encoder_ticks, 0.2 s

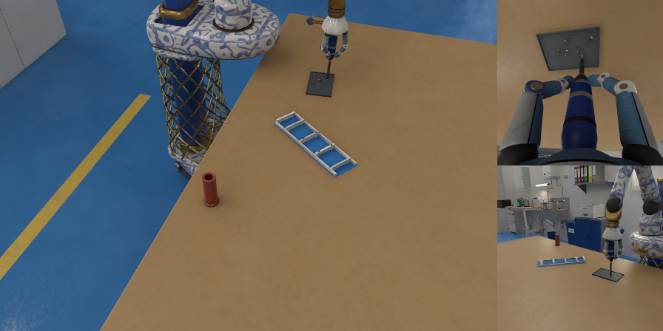R joints 10 27 9 121 -12 31 -53, 452 -24 123, 2 -3 -100, 48 88 -2, 21, tips 0 -18 145, 19 11 145, -13 8 145. Torso joints 543. Base. Camera 669 -1550 1056, -24 67 -71, 94 33 -1
2163,2353,2154,3427,1913,2404,1444,21,0,-18,145,19,11,145,-13,8,145,543,0,0,2048

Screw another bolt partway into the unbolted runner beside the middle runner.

2163,2354,2154,3427,1913,2404,1444,18,-1,11,127,-15,-11,118,18,-10,119,543,0,0,2048
